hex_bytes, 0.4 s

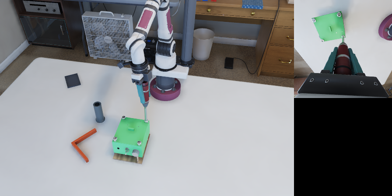R -33 773 842, 10 99 -6, 49 0 87, 34. Camera 1787, -2 68 73, 100 3 0

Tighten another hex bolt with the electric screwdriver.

80D7FC82A800800800B34
